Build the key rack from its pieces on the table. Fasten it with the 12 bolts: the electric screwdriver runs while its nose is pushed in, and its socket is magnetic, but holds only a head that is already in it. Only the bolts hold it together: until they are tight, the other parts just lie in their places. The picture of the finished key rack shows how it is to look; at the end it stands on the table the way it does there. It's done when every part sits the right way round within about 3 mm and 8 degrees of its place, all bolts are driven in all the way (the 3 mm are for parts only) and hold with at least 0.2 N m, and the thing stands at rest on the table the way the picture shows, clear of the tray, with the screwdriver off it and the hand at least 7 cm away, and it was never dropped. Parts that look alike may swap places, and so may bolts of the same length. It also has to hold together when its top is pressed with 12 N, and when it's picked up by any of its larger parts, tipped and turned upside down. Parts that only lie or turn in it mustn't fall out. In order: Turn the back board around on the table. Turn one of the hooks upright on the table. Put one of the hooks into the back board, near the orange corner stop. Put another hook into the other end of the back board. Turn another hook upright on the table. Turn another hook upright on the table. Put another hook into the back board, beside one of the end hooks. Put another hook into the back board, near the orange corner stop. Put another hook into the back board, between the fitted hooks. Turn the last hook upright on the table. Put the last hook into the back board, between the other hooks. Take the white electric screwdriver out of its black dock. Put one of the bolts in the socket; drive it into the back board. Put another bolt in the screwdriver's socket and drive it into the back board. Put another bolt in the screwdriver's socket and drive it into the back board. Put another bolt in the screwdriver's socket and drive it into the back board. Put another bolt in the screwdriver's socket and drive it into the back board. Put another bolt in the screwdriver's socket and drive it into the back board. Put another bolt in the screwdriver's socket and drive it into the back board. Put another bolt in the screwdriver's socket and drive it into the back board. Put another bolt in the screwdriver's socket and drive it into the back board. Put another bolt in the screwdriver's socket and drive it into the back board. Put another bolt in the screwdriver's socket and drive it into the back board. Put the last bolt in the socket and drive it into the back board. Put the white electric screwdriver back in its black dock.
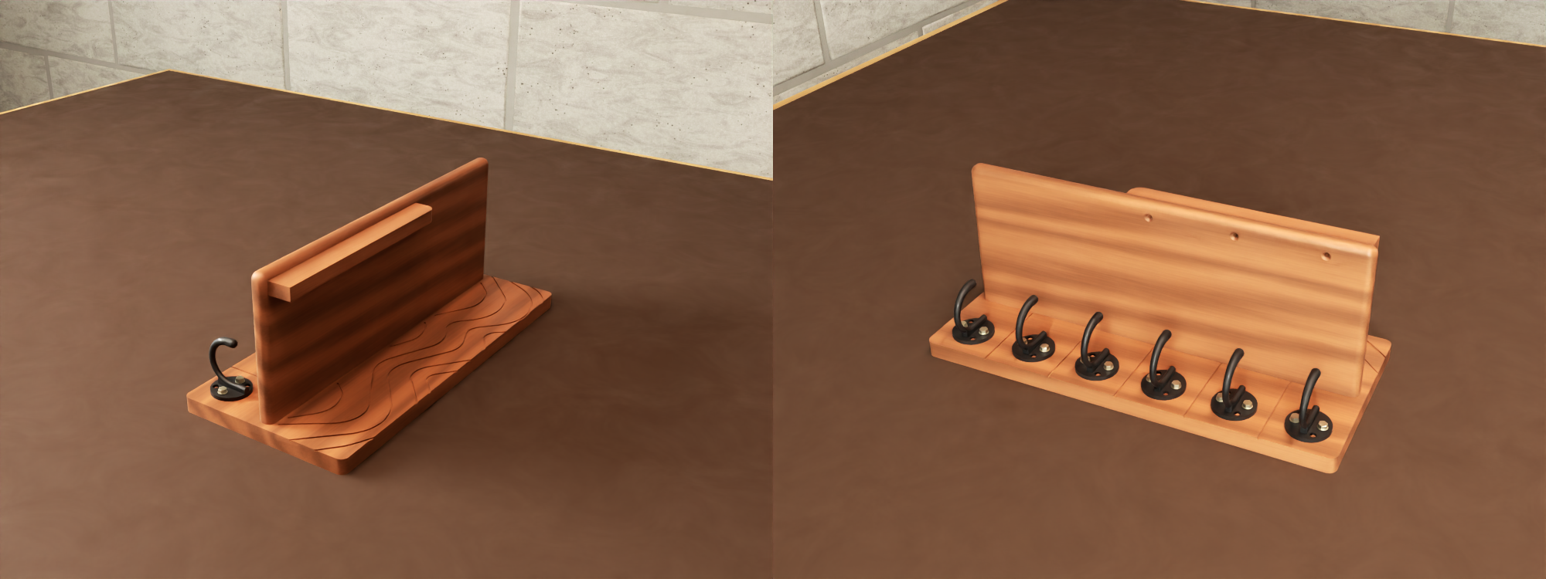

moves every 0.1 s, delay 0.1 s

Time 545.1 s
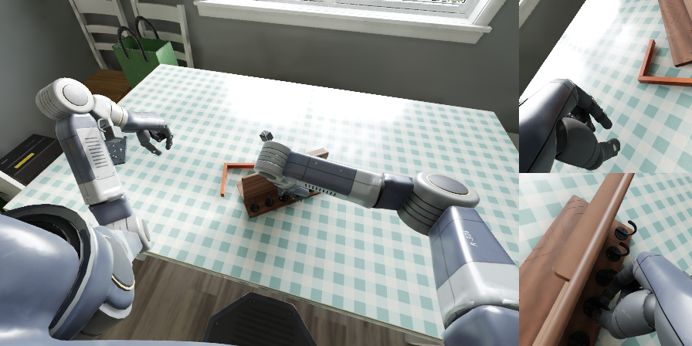C553 R520642340475597506593522530000t515537624i516555625m506544571r490540563l479539557e578584297 L431613358500600500429500430006t515468625i516439625m506456574r490460566l478461559e425618294 E515553

Rt500498500
Rt500499500i499503500m500500501r500500501l500500501
Ri500502500m500500502r500500502
Rr500500502l500500502
Ri500501500r500500502
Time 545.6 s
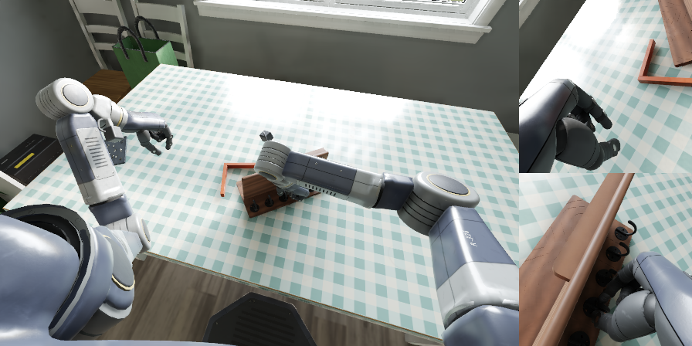C553 R520642340475597506593522530003t515534624i516559625m506544573r490540565l479539558e578584297 L431613358500600500429500430006t515468625i516439625m506456574r490460566l478461559e425618294 E515553

R500495499m500500501
R500488499
R500477497
R502466494e504484504
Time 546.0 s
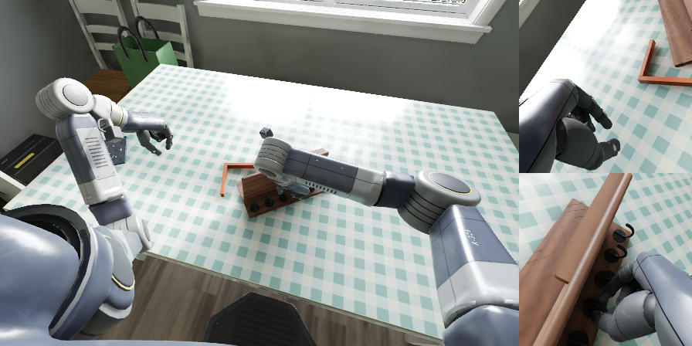C553 R520639340475597506593522530003t515534624i516560625m506544574r490540566l479539560e578583297 L431613358500600500429500430006t515468625i516439625m506456574r490460566l478461559e425618294 E515553

R503459492e506470507
R503457488e508458508
R503465489e507458505
R503476493e505467502
